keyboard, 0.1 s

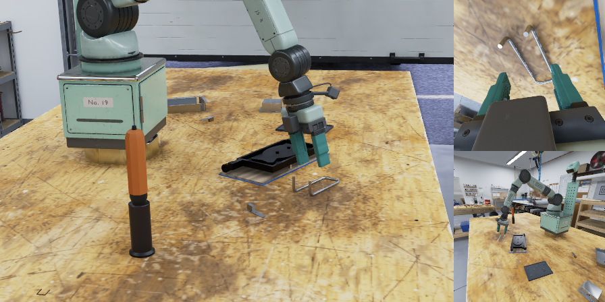R 182 500 1520, 23 97 -8, -53 19 83, 64. Camera 570, -1 30 95, 100 2 0

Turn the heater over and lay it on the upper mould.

> d2 f5 i1 q3 j3
